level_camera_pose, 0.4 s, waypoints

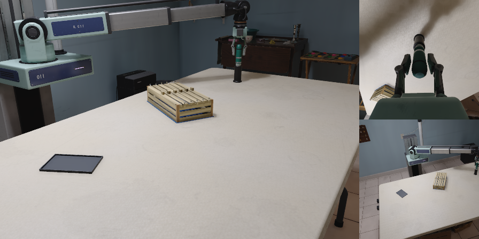R 312 290 1801, 0 100 0, 99 0 -16, 42. Base. Camera 449, 0 35 94, 100 1 0
R578573700500600500599500484042 B500500500

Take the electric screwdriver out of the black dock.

R578580701500600500599500484043
